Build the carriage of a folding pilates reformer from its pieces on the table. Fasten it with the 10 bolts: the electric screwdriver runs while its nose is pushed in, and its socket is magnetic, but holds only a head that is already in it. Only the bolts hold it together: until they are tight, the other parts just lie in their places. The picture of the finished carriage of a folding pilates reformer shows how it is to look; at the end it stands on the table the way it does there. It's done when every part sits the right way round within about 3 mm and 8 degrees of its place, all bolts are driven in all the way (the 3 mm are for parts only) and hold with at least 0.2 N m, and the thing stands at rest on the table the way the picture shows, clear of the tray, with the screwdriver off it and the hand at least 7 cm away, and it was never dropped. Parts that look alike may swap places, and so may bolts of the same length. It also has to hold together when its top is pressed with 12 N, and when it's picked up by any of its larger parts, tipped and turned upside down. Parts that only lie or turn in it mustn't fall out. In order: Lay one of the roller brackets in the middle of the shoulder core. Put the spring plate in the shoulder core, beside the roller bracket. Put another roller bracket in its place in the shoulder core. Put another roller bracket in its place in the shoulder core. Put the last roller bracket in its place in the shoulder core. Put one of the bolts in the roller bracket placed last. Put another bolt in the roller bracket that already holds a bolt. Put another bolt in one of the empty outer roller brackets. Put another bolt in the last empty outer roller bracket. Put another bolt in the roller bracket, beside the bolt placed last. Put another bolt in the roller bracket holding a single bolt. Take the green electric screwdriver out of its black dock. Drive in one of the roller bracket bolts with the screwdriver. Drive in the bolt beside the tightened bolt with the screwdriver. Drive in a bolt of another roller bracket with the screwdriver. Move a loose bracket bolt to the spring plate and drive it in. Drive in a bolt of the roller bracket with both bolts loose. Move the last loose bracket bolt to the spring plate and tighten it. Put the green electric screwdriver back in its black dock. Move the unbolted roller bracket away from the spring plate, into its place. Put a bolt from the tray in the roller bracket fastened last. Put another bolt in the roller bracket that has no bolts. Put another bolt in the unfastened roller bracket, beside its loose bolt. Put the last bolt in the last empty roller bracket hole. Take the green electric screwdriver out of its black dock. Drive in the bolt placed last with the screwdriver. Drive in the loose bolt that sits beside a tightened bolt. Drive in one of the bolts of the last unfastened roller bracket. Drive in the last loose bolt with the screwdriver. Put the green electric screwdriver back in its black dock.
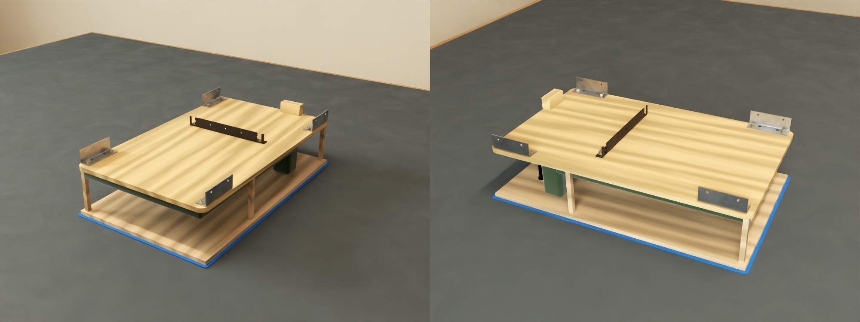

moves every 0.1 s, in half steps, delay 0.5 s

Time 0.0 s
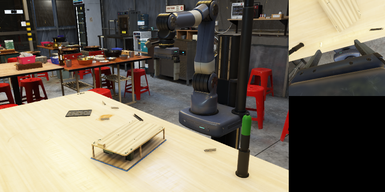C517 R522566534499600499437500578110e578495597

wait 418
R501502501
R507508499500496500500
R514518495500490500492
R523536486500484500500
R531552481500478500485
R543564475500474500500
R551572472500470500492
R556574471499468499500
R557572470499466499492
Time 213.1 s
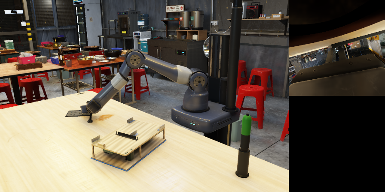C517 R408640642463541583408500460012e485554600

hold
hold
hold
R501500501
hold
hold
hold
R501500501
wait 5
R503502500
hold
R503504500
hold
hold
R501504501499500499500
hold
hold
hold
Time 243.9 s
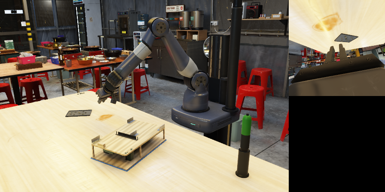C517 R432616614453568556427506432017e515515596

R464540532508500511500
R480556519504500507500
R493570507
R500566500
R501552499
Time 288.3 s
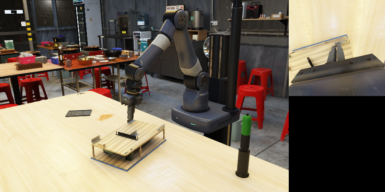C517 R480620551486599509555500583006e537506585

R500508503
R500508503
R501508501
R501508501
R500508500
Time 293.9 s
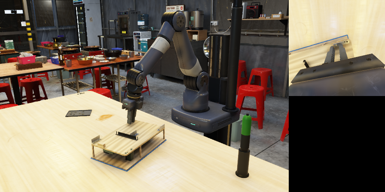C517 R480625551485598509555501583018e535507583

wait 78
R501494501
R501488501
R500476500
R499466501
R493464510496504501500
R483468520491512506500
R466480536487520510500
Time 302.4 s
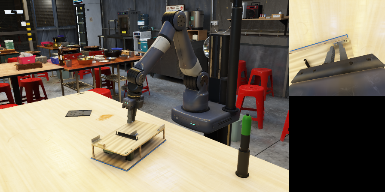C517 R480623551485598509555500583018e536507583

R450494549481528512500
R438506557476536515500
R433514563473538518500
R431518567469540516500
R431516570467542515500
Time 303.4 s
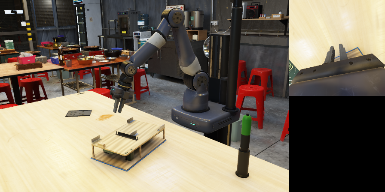C517 R460618570468594490581533549018e535503596

R430514571460534505500
R432514571459534504500
R435512568456532504500
R431512567455532502500
R430512565455530502500
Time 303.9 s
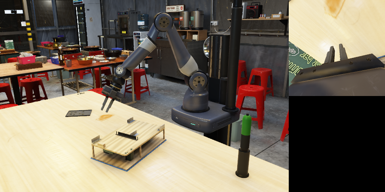C517 R440623589453584473587550503018e523508607

R431512564455528499500
R435512566453526498500
R435512568452524496500
R434512570452522496500
R441514563458518497500
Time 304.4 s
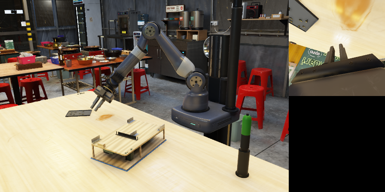C517 R421627609441569458580543457018e509519621

R454516547466514497500
R471518531476508498500
R486520517487506498500
R494514506494504500500
R497510500
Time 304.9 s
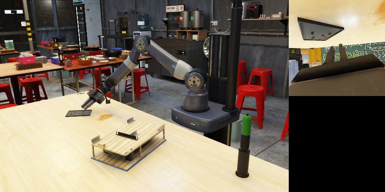C517 R401631629431547445566511426018e496542640

hold
R501500499
R501500499
hold
hold
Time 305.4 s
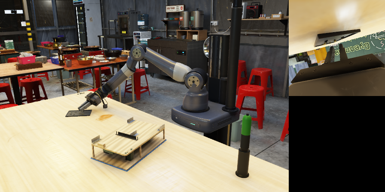C517 R396636634429541443562500422018e492552644

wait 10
R501500499500498500497
R501504499500492500507
R500508497500486500505
R500510497500486500500
R501510499500490500500
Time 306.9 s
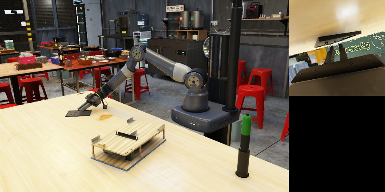C517 R396637634429541443562501422018e492552644

R503510500
R503506500
R501504499
R500504500
hold
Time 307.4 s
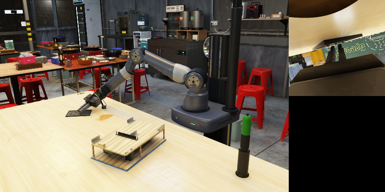C517 R396639633434542437569501428012e491556645

hold
hold
hold
hold
hold
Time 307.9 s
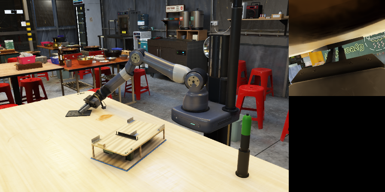C517 R396640633435541436570500429012e490558646

hold
hold
R503504497
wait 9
R501502496
hold
R500502497
hold
hold
hold
hold
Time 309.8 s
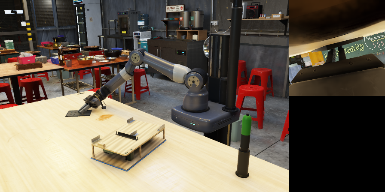C517 R396640633435541436570500429012e490558646

hold
hold
R501502499501500501488
hold
R501502499501500499500
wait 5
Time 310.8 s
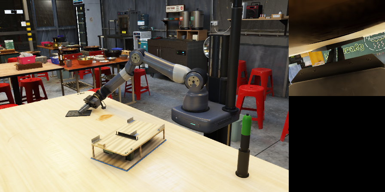C517 R396640633435541436570501429007e490558645

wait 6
R501498499
R501492499
R501482499
R504476496501498501500
R509474483507496502500
R516476465517494503500
R525480445525492506500
R532484427531488506500
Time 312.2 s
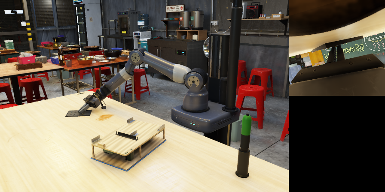C517 R396639633435542437570501429006e490558645

R537488414537484506500
R540488409540480506500
R542486409540480503500
R542486409540480503500
R540486409538478505500
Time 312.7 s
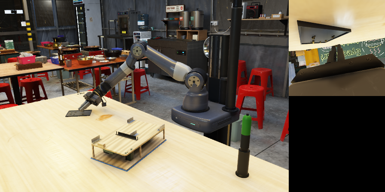C517 R401633622437550440574516435006e494544637

R538484410537476503500
R538486413537474501500
R541486410537474501500
R542484409535474499500
R544482407535472499500
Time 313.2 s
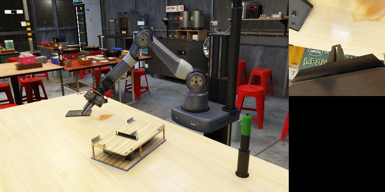C517 R410630599444566450582538458006e499530622

R544484410534470498500
R542486412533470496500
R540484411533470496500
R542484412531468495500
R542484414530468493500
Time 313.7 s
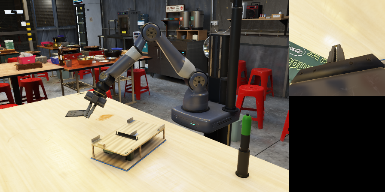C517 R421626574454581463588547494006e507521604

R542484414528468492500
R542484417527468491500
R542484417527466491500
R539484417526466489500
R539484417524466488500
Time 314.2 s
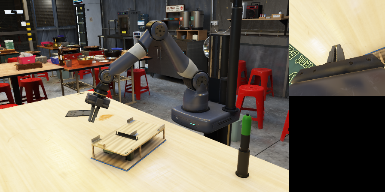C517 R433621546467592480584538537006e515518586

R538484419523468486500
R534490426521470488500
R528500442516476490500
R520506461509484492500
R510512479504492496500
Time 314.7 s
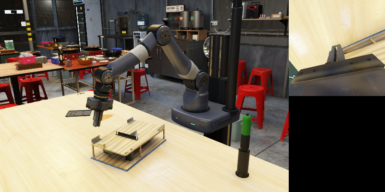C517 R444617522481598496570517570006e517524571

R503514494501496499500
R500510500
R499504501
R499502501
hold
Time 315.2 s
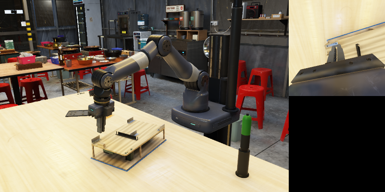C517 R450617508489599506556501583006e516533560

R500500503
hold
hold
hold
hold
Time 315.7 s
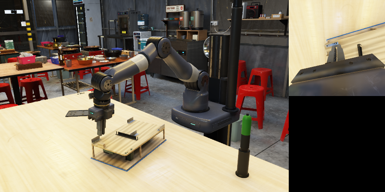C517 R450620507489599506555501583006e515535559

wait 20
R501500501
R501504501
R501506501
R501508501
R501508501
R500508503
R500508503500498500500
R500508503
R500508500
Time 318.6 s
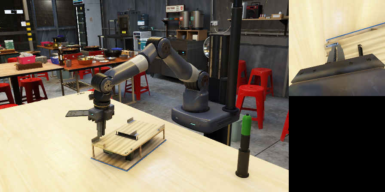C517 R450621507489599506555501583006e515535559

R500508500
R501508501
R500506503
R500504503
R501504501
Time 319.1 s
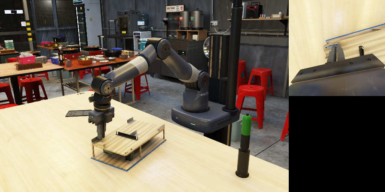C517 R450624507489599506555501584006e514537558

hold
R501498501
hold
hold
hold
hold
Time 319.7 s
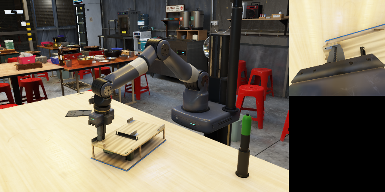C517 R450626507489599506555501584006e514537558

hold
hold
hold
hold
R500500503
R500502503
hold
R501502501
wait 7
R503502503
hold
hold
hold
hold
hold
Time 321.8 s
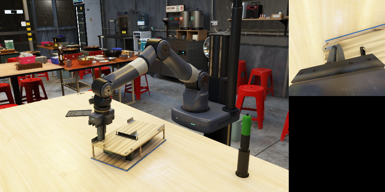C517 R450626507489599506555501584006e514537558

hold
hold
hold
hold
R500500503
R497500503
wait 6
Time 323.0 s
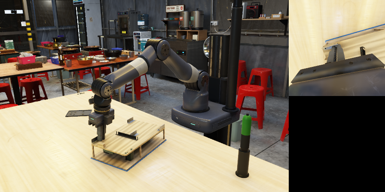C517 R450626507489599506555501584006e514537558

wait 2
R500500503
R501498501501500501514
R504498501501500501505
hold
R501498501
R499498501500500500504
hold
R501498501500500500505
hold
R504496501
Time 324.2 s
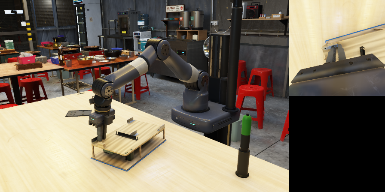C517 R451626508489599507555500584011e514537558

R506492500
R504488499
hold
hold
hold
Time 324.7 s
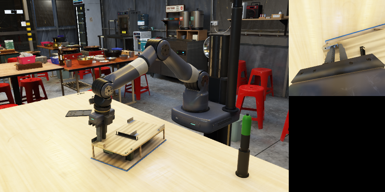C517 R450626507489599507555500584017e514537558

hold
hold
hold
hold
hold
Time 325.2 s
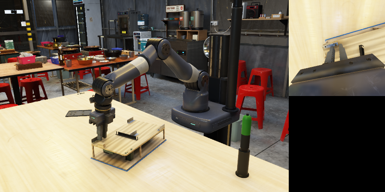C517 R451624507489599507555500584017e515537558

hold
hold
hold
hold
hold
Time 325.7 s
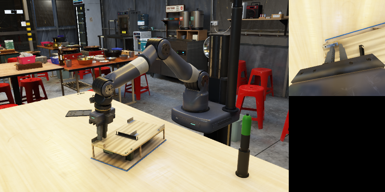C517 R451624507489599507555500584017e515537558

hold
hold
hold
hold
hold
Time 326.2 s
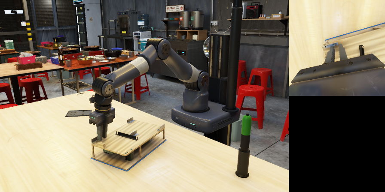C517 R451624507489599507555500584017e515537558

hold
hold
hold
hold
hold
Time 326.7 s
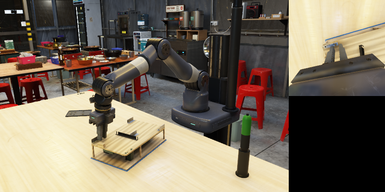C517 R451624507489599507555500584017e515537558

hold
hold
hold
hold
hold
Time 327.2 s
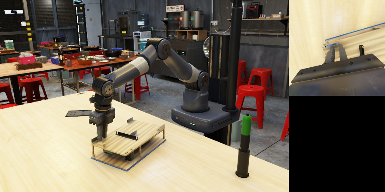C517 R451624507489599507555500584017e515537558

hold
hold
hold
hold
hold
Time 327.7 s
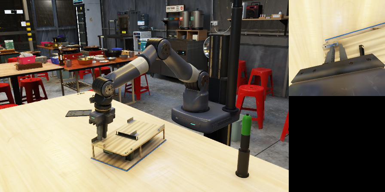C517 R451624507489599507555500584017e515537558

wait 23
R501496501
R501494501
R501490501
R500486503
R498482507499502501500
R491482520496508504500
R482484537491514508500
R471486556489522511500
R464490572484530512500
R461498583481534515500
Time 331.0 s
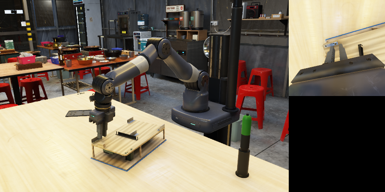C517 R451622507489599507555500584017e515536558

R460500589479536515500
R459498590477536517500
R458498588476536515500
R456498587474536514500
R456498590473534512500
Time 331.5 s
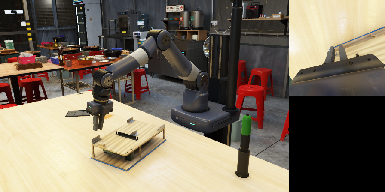C517 R443619523478598498572517568017e516525570

R458498591473534512500
R458498594472534511500
R458494594470532509500
R459492596470532509500
R458492594469532508500
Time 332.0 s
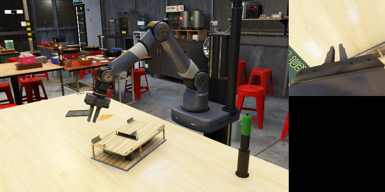C517 R432619545464592487585538537017e516518583

R458494591467530507500
R456494590467530507500
R455494588466530505500
R455494586463528505500
R456494584463526505500
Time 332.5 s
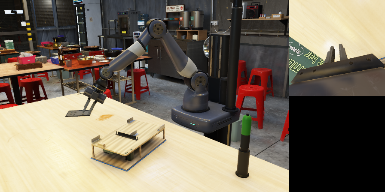C517 R420618571450583475586551497017e514516597

R458494586462526504500
R458494586460524502500
R455492588460524502500
R455490591460522502500
R459490593459520501500
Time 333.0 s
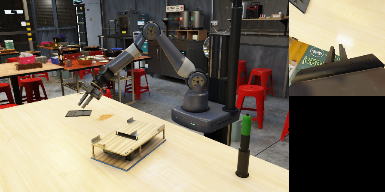C517 R407617599437569465576546454017e507521615

R460494594460520499500
R463504583463516499500
R469516566469512500500
R478534546477510500500
R488550528487506501500
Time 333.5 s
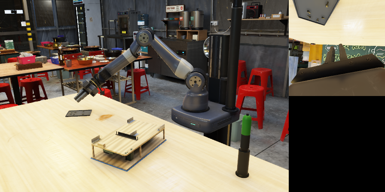C517 R396615621428555457564525427017e501529627

R497564514
R501566501499502501500
R503552497
R503536497500500500500
R503522497
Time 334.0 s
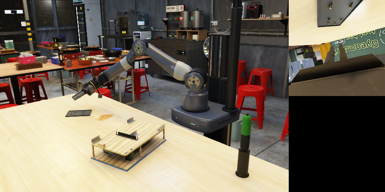C517 R387621639423542452554502416017e495544641

R503512497
R503506500
R504502501
hold
hold
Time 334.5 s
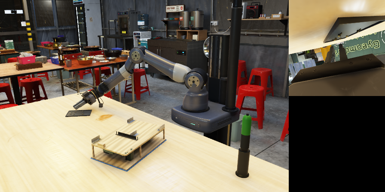C517 R387635640423541452553501415017e491555644

hold
hold
hold
hold
hold
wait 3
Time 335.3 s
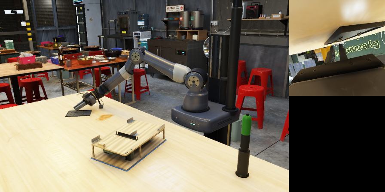C517 R388637640423541452553501415017e491556644

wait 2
R501498499500500500503
R504502499
R504506499500498500493
R506510497
R504510496500498500500
R503508497
R501508499
R503506500
R501504499
R501504499
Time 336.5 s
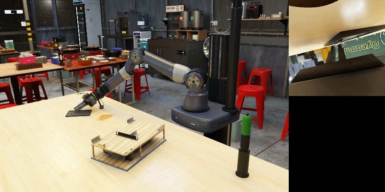C517 R388638640423542451554500416011e490557644

hold
hold
hold
hold
hold
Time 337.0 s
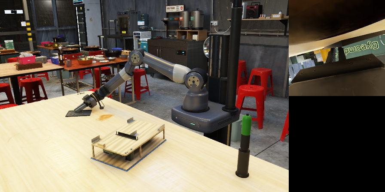C517 R388640640423541451554501416011e490558644

hold
hold
R501504499
hold
R500504497
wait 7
R503504497501500499489
hold
hold
hold
hold
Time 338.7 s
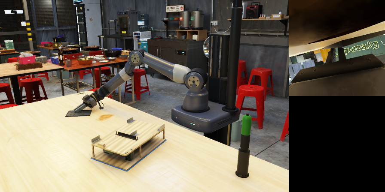C517 R388640640423541450554501416011e490559644

hold
hold
hold
hold
hold
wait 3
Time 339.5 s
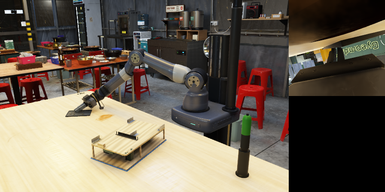C517 R388640640423541451555501416006e490558644

R503500500
R501496499
R501488499
R501480499
R506476492504498501500
R512476478510496502500
R519478456518494502500
R525480437527490502500
R531484423534486501500
R535486413540482501500
